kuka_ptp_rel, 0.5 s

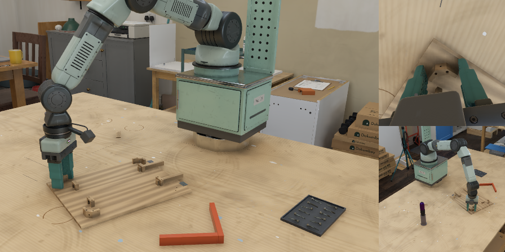R joints 6 66 -12 82 21 34 36, 537 -163 22, 0 0 -100, -90 -44 0, 47. Camera 1094 614 485, -78 -53 -33, -57 82 2

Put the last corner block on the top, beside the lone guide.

PTP_REL {A1 -0.17, A2 -2.35, A3 -0.37, A4 1.43, A5 -0.30, A6 0.97, A7 -0.01}
